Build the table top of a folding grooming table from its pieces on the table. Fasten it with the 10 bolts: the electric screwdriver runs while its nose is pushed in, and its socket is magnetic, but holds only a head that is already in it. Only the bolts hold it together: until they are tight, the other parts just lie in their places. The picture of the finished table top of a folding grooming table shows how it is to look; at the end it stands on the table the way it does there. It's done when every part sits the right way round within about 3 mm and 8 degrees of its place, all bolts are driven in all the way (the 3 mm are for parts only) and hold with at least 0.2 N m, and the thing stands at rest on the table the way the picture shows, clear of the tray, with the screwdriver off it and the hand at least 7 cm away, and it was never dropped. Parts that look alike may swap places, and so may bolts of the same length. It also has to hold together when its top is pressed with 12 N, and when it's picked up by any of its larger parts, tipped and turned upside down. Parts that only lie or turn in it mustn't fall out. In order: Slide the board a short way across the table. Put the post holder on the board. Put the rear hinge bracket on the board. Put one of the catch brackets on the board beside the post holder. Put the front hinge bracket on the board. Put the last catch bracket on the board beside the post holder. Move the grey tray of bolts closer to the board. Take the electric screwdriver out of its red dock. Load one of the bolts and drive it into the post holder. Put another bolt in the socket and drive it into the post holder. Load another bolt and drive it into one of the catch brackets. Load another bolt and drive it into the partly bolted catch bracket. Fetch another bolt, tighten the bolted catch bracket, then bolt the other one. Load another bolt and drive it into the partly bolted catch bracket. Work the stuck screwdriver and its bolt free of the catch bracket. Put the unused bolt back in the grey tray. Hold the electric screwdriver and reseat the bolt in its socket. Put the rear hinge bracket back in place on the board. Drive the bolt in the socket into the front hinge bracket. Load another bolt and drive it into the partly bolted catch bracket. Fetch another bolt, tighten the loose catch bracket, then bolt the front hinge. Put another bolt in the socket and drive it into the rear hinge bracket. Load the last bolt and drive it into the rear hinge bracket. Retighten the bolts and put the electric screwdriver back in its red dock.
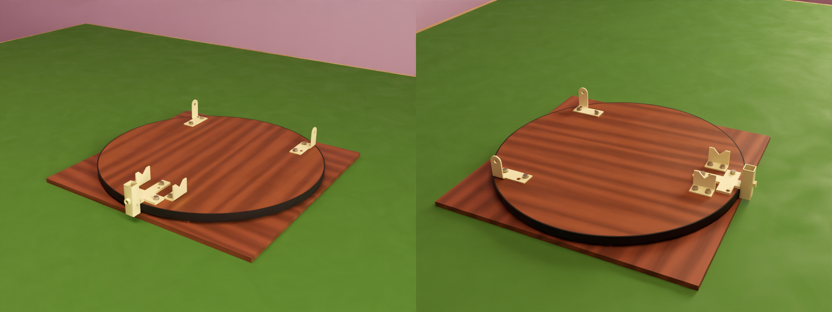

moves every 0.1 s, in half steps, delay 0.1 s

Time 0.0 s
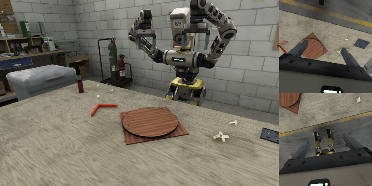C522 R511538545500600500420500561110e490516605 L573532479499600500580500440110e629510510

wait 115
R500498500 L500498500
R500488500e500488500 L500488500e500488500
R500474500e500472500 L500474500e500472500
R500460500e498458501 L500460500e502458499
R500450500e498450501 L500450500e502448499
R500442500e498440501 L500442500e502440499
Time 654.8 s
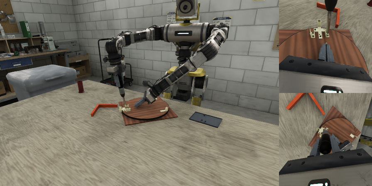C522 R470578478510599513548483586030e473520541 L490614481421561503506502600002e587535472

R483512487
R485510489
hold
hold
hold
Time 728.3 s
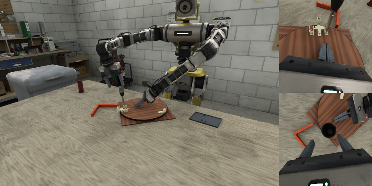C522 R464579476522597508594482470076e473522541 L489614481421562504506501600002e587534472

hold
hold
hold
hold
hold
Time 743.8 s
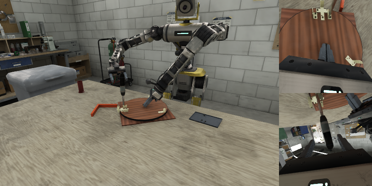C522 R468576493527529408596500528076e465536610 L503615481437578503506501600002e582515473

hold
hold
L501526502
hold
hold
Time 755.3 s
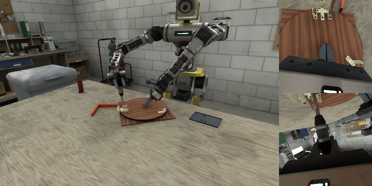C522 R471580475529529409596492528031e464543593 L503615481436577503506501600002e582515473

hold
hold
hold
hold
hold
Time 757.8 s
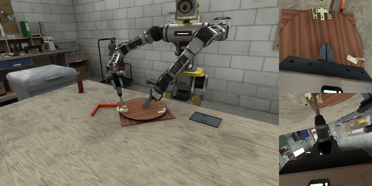C522 R468580475531529409595486528031e464544592 L503615480436577503506501600002e582516472

hold
hold
hold
hold
hold
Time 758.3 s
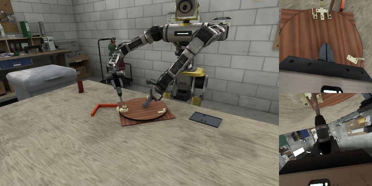C522 R468580475531529409595487528030e464544592 L503615480436577503506501600002e582515472

hold
hold
hold
hold
hold
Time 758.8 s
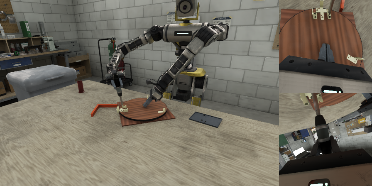C522 R468580475530528409595487528030e464544592 L503615480436577503506501600002e582515472

hold
hold
hold
hold
hold
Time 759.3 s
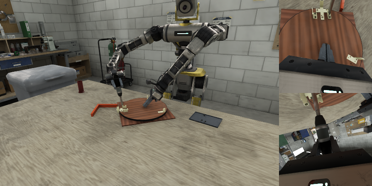C522 R468580475531528409595487528030e464544592 L503615480436577503506501600002e582515472

hold
hold
hold
hold
hold
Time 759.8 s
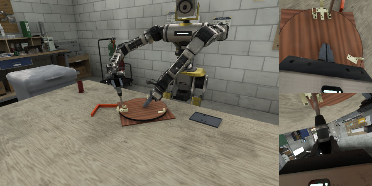C522 R468580474531528409595487528030e464544592 L503615480436577503506501600002e582515472

hold
hold
hold
hold
hold
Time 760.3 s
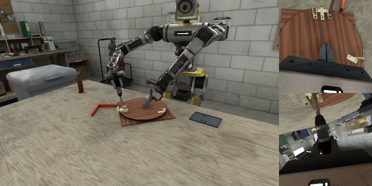C522 R468580475530528409595487528030e464544592 L503615480436577503506501600002e582515472

hold
hold
hold
hold
hold
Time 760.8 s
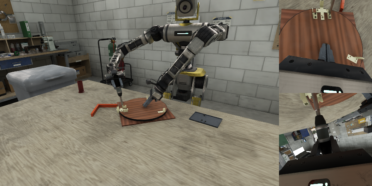C522 R468580475530527409595487528030e464544592 L503615480436577503506501600002e582515472

hold
hold
hold
hold
hold
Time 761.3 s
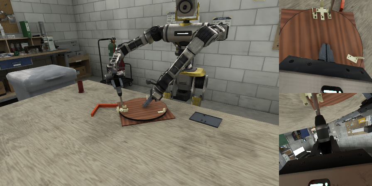C522 R468580475530528409595487528030e464544592 L503615480436577503506501600002e582515472

hold
hold
hold
hold
hold
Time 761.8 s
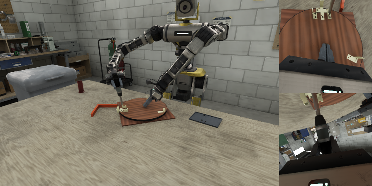C522 R467580474530527409595487528030e464544592 L503615480436577503506501600002e582515472

hold
hold
hold
hold
hold
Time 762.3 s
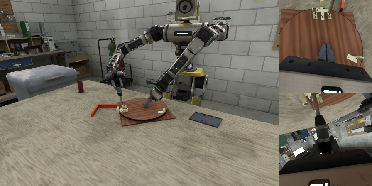C522 R468580474530528409595487528031e464544592 L503615480436577503506501600002e582516472

hold
hold
hold
hold
hold
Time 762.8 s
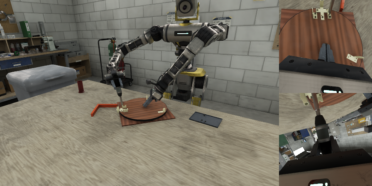C522 R467580474530528409595487528030e464544592 L503615480436577503506501600002e582515472

hold
hold
hold
hold
hold
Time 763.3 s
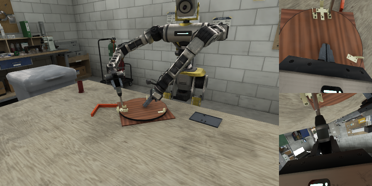C522 R467580474530528409595487528030e464544592 L503615480436577503506501600002e582515472

hold
hold
hold
hold
hold
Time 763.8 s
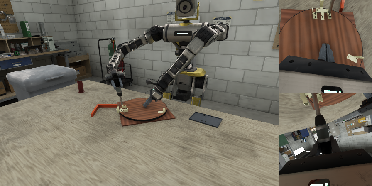C522 R467580474530527409595487528030e464544592 L503615480436577503506501600002e582515472

hold
L499502498
L499498498
L496492501
L491486501500500503500
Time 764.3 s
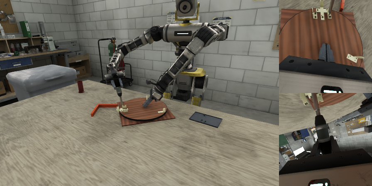C522 R467580474530528409595487528030e464544592 L503615480437577503506501600002e582515472

L484486502499500506500
L476490500500500510500
L465494503501500514500
L461498504501500519500
L461500504501500519500
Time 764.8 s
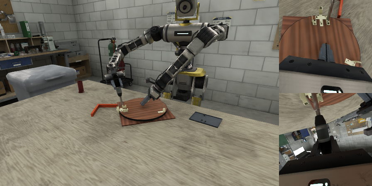C522 R467580474530527409595487528030e464544592 L498612481431573503506501600002e583518472

L462500503502500516500
L470500502501500514500
L481500501500500510500
L490500500
hold
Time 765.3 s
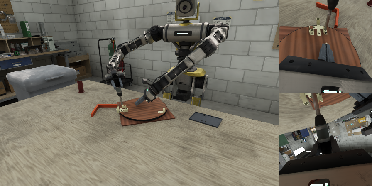C522 R467580474530527409595487528030e464544592 L490612482422563504506501600002e586530471

hold
hold
hold
hold
hold
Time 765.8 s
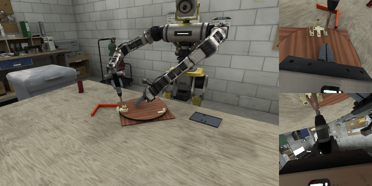C522 R467580474530527409595487528030e464545592 L489612482422562504506501600002e586530472

hold
hold
hold
hold
hold
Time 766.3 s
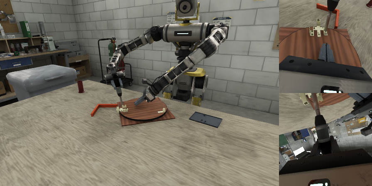C522 R467580474530527409595487528030e464544592 L489612482422562504506501600002e586530472

hold
hold
hold
hold
L500502500
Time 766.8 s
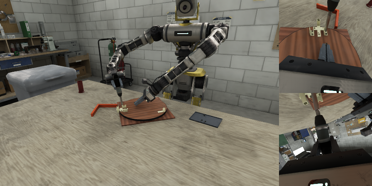C522 R467580474530527409595487528030e464544592 L489612482422562504506501600002e586530472

hold
hold
hold
hold
hold
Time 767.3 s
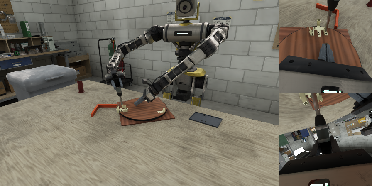C522 R467580474531528409595487528030e464544592 L489612482422562504506501600002e586530472

hold
hold
hold
hold
hold
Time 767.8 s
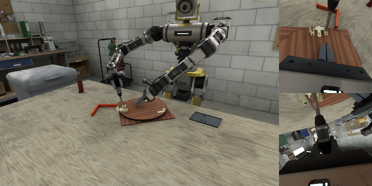C522 R467580474531528409595487528030e464544592 L489612482422562504506501600002e586530472

hold
hold
hold
hold
hold
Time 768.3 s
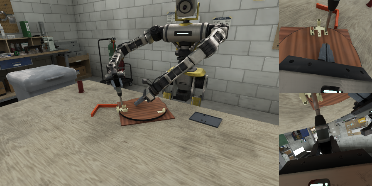C522 R467580474530528409595487528030e464544592 L489612482422562504506501600002e586530472

hold
hold
hold
hold
hold
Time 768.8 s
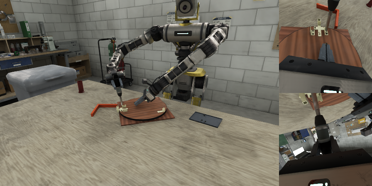C522 R468580474531528409595487528030e464544592 L489612482422562504506501600002e586530472

hold
hold
hold
hold
hold
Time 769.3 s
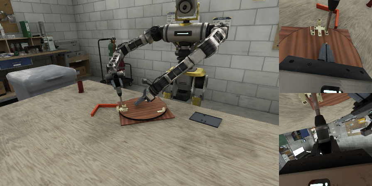C522 R468580474530528409595487528030e464544592 L489612482422562504506501600002e586530472

hold
hold
hold
hold
hold
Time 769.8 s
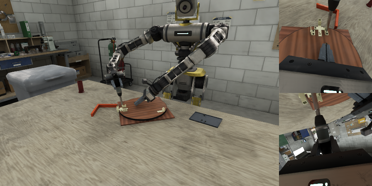C522 R468580474531528409595487528030e464544592 L489612482422562504506501600002e586530472

hold
hold
hold
R500506503
R502506503505500496500
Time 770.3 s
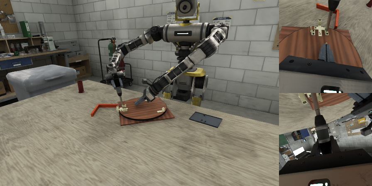C522 R468580474530528409595487528030e464544592 L489612482422562504506501600002e586530472

R504506505504500499500
R506506505503500500500
R504506505503500500500
R506506505504500502500
R508506507502498503500
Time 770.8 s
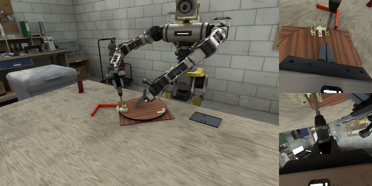C522 R469580475529528409596490527030e464544593 L489612482422562504506501600002e586530472

R509506506501498504500
R511506505500500507500
R514506505501500509500
R514504505501500509500
R511506505501498509500
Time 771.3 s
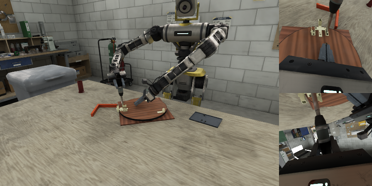C522 R471580475528528408596496527030e464544594 L489612482422562504506501600002e586530472

R505506504502500503500
R502506503503500500500
R502506503503500500500
R501506502
R500506500504500499500
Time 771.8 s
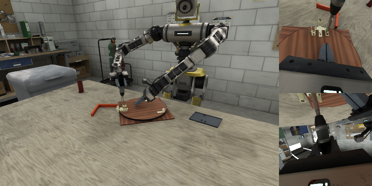C522 R473580476526528408596502528030e464544596 L489612482422562504506501600002e586530472

hold
R498506501
hold
hold
hold
